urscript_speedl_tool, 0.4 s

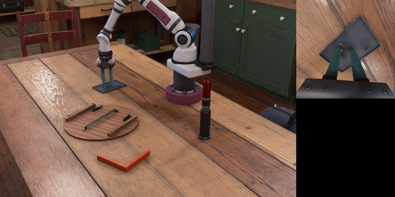R -217 734 1788, 0 100 0, 99 0 -11, 24. Camera 1509, -1 41 91, 100 2 0

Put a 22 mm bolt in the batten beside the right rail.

speedl(in_tool([-0.006, -0.002, -0.035, 0.00, 0.00, 0.01]), a=5)
rq_move(255)
